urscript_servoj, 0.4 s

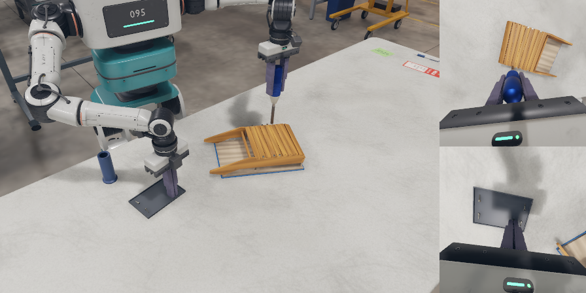R joints 70 21 -88 79 -108 81 -140, 503 -86 15, 2 1 -100, -33 94 0, 2. L joints 91 68 -83 108 -88 97 -137, 427 342 210, 1 0 -100, 3 -100 0, 37. Torso joints 359. Base. Camera 1226 -339 809, -67 39 -63, 51 86 0
servoj([1.2223, 0.3630, -1.5323, 1.3831, -1.8910, 1.4063, -2.4431]) # right
rq_move(252) # right
servoj([1.5855, 1.1824, -1.4404, 1.8901, -1.5314, 1.6958, -2.3996]) # left
rq_move(181) # left
set_torso([0.359])
set_base([0.000, 0.000, 0.0000])

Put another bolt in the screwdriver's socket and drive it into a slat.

servoj([1.2191, 0.3639, -1.5338, 1.3831, -1.8941, 1.4007, -2.4428]) # right
rq_move(255) # right
servoj([1.5852, 1.1804, -1.4392, 1.8774, -1.5288, 1.6984, -2.4101]) # left
rq_move(201) # left
set_base([0.000, 0.000, -0.0005])
